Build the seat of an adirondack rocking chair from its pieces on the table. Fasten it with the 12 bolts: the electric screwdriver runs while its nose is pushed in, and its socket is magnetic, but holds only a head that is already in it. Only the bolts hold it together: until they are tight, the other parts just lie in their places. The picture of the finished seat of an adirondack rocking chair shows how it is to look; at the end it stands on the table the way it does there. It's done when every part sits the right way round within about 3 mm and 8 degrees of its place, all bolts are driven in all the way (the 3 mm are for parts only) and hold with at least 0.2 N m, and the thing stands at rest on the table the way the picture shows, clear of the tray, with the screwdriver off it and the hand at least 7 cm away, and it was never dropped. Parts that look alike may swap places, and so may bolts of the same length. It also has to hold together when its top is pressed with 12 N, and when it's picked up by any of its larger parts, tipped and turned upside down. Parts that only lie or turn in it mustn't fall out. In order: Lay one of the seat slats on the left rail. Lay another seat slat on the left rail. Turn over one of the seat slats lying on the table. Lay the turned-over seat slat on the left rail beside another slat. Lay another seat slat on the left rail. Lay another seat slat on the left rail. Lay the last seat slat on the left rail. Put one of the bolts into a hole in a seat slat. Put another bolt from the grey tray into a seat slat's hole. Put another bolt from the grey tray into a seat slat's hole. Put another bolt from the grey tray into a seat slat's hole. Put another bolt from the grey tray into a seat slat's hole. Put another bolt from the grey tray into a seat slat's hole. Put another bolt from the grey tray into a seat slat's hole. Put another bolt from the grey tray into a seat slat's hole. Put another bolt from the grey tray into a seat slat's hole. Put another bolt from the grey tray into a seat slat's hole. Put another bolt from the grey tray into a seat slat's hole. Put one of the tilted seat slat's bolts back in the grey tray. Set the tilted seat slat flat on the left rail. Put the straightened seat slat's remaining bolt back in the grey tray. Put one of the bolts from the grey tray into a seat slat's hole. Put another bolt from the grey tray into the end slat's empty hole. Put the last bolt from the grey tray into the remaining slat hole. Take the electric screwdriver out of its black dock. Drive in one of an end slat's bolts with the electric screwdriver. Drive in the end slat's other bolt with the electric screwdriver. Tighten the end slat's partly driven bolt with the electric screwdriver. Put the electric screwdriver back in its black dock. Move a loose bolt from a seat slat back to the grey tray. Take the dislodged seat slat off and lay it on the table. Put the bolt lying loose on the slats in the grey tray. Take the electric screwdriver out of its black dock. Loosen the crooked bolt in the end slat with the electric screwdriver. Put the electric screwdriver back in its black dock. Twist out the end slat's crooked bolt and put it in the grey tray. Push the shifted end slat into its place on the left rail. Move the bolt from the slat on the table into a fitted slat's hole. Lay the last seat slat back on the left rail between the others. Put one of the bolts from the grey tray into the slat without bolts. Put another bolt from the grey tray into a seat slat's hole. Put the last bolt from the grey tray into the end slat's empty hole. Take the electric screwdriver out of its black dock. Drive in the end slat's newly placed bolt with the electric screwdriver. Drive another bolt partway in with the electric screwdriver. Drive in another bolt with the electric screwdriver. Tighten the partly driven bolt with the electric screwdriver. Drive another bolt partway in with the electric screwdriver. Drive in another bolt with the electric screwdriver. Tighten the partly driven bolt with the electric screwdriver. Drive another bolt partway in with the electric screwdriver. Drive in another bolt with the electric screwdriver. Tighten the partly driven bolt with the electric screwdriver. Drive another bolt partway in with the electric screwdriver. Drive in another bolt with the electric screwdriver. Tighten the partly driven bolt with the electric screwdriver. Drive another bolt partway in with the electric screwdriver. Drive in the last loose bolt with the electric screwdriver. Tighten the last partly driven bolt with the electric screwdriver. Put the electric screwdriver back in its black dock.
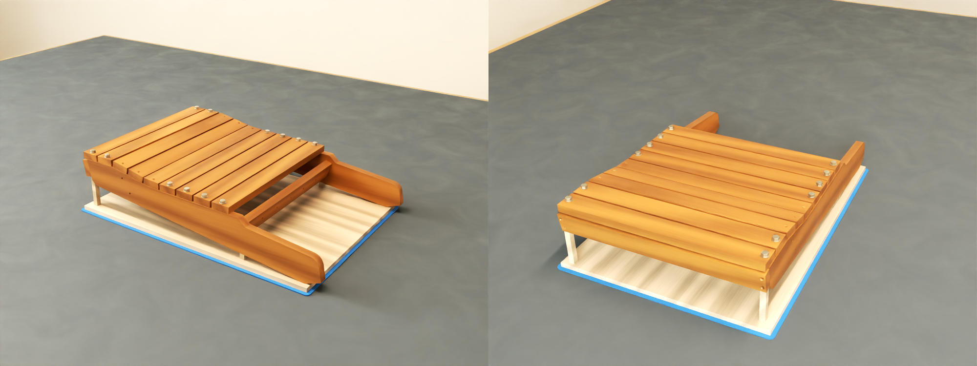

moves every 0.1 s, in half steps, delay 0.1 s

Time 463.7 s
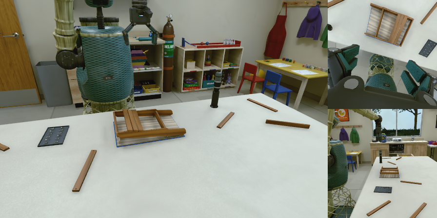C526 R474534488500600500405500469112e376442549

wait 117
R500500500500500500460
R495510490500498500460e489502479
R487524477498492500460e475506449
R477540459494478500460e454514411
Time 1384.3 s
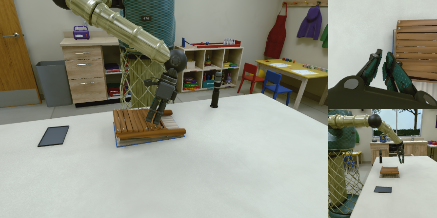C526 R490593426468592479498521598014e408485469

R475504492510542461500
R478510493514542465500
R480512493516542467500
R484530495512532473500
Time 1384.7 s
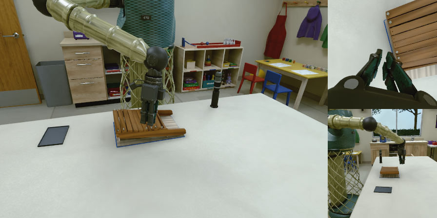C526 R486594424487599492529511595013e390492472

R488548495507518486500
R494568498504508494500
R500580500
R502576502e512548505
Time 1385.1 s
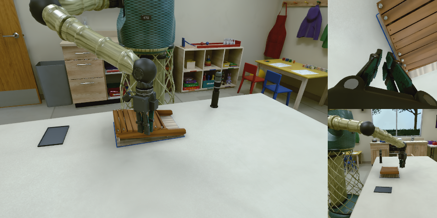C526 R483606423500600500545500589014e384501474

R500556500
R500530500
hold
hold
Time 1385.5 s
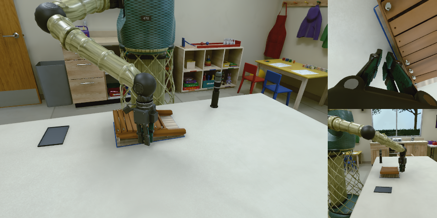C526 R483616423500600500545500589013e387508475

hold
R500500500
hold
hold
hold
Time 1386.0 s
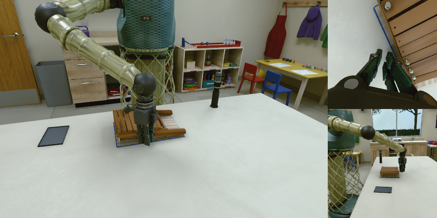C526 R483616423500600500545500589013e387508475

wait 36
R500496500
R500480500
R500460502
R498436500
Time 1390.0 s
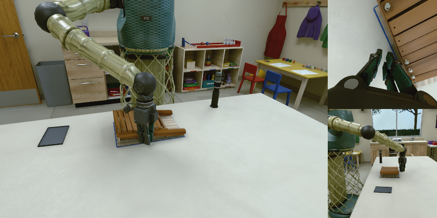C526 R483616423500600500545500589013e386507475

R498418504500498500500
R495412518500494500500
R491424541502488500500e460458504
R486454563502478500500
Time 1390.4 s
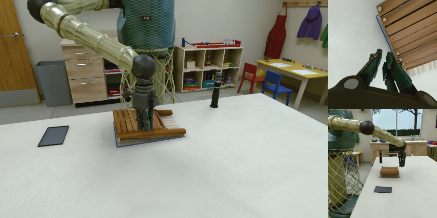C526 R482599425500600499543501590013e381497475

R481482575500468500500
R479498581500464500500
R477500584502462502500e461496514
R479500583502462502500
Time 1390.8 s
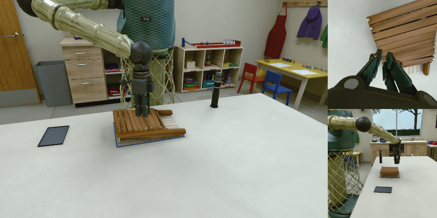C526 R479592438501600499527501596013e372492477

R479502583502462500500
R479502581502462500500
R479500583502462500500
R479500583502462500500e471498514
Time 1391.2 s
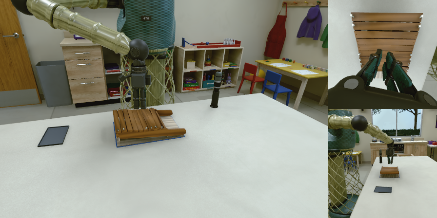C526 R474593458500600499495501600013e364491480

R479500583502462502500
R479500581502464502500
R479500581502464500500e477496511
R479504583502462500500
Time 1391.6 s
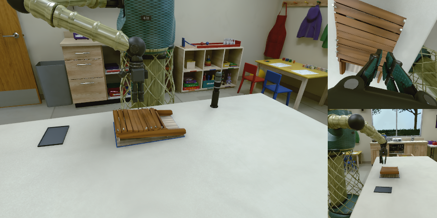C526 R469592476500600499467501595014e358489483

R479514579500466500500
R486546559500478500500e494530504
R492578537502490500500
R495594516
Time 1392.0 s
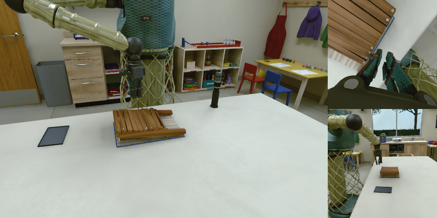C526 R465595491501600499447501585013e355491485

R500588504e516554501
R500572502
R500550500
R500526500
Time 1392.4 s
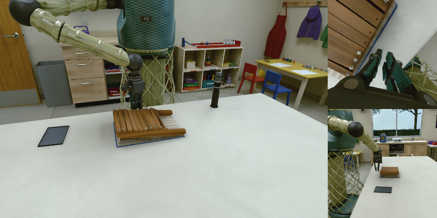C526 R465614494500600501445500584014e358503484

hold
R500498500
hold
hold
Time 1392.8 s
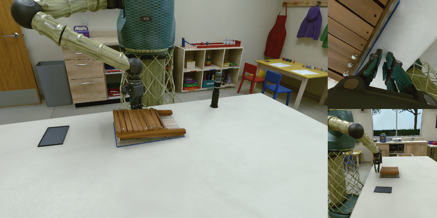C526 R465619494501600500445500584013e358505485

hold
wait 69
R500496500
R500480500
R500460500e492478500
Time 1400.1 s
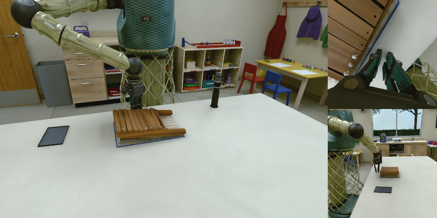C526 R465618494501600500445500584013e358504485

R500436500
R500418498500498502500e486454501
R505410492
R511416477502494502500
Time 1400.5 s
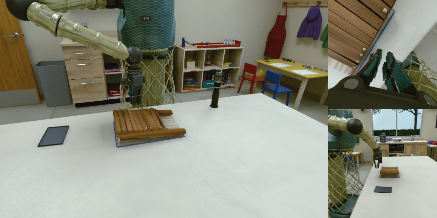C526 R464603493500600500445500583014e356497485

R523446446510476501500e519456485
R533474418516460503503
R538494407520450503500
R540496405520448501500e561498474
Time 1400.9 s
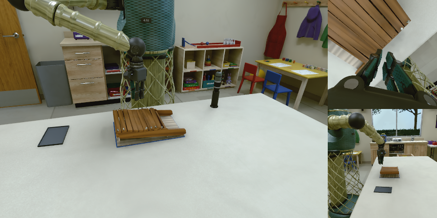C526 R469594483499600506432495573014e359487482

R538502409522448499495
R536506410522448497500
R536508410522446495500
R538504407522446493500e573532479
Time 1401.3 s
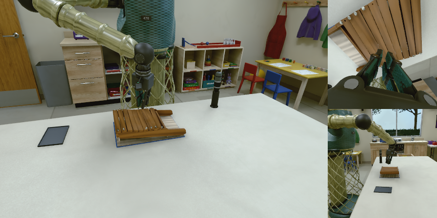C526 R478594461493597523408485535012e373488476

R538502407521448489500
R538504407523450489500
R536510410523450487500
R537522414521454487500
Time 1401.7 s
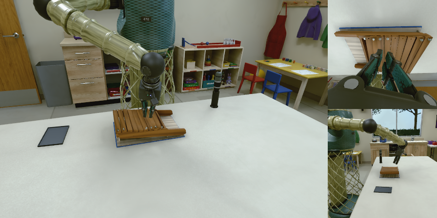C526 R486594440490592538401491495012e391496472

R528538432515464489500
R519550453510476493500
R506550476
R502540492498496500500
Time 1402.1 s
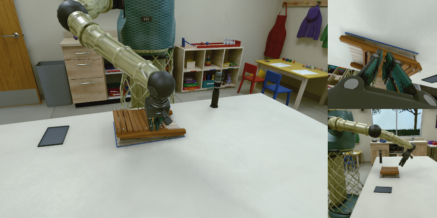C526 R491601428487588546404500473012e411506471

R498522500
R500508502498500500500
hold
hold
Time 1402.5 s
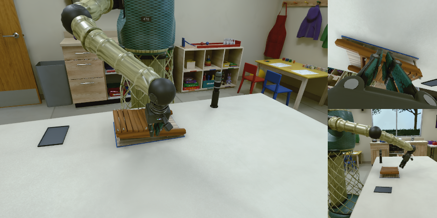C526 R491607427487588545404500471012e414509472

hold
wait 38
R498500502492500497503
R496502502478500493500
R494502504476500494495
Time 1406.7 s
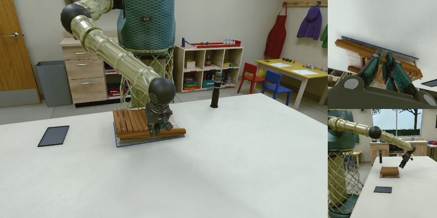C526 R491607427487589543404500471015e412509472

R496504506488500495500
R500508506
R500510506
R500508504
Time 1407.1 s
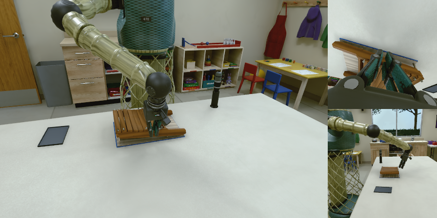C526 R490608428490594533404500471010e405506472

R498504504
hold
hold
R500500500
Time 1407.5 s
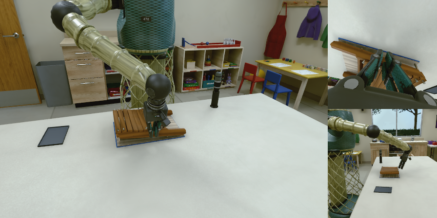C526 R490609429491594533404500471010e404507472

hold
hold
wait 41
R500500502500502500500
R498500500500512500500
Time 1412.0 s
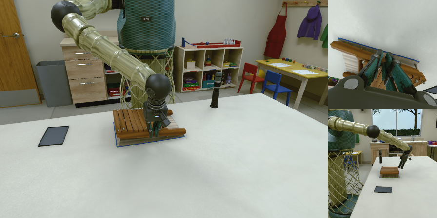C526 R490609429491594533404500471010e404507472

R496500498500522500500
R494500498500528500500
R494500502500526500500
R496500504500516500500
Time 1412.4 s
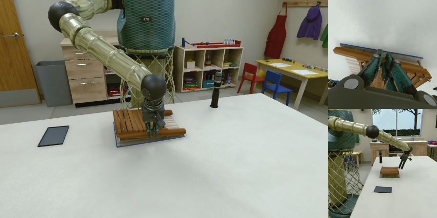C526 R489610428496594534401500487010e401507472

R498500506
R498500506
R498500506
R498500504
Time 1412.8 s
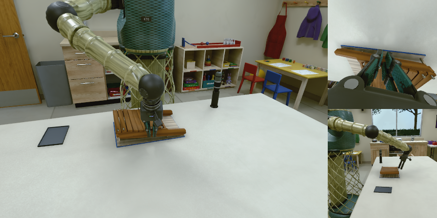C526 R489610430498594534400500492010e399507472

R498500504
R500500504
R500500504
hold
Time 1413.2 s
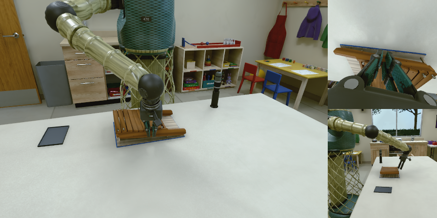C526 R488610430498594534400500492010e398507472

hold
hold
hold
hold
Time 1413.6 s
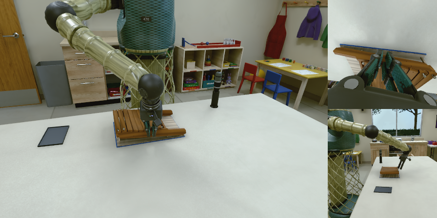C526 R488610431498594534400500492010e398507472

hold
hold
hold
hold
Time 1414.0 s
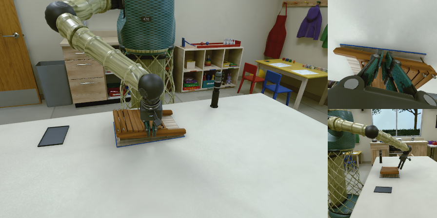C526 R488610431498594534400500492010e398507472

hold
hold
hold
hold
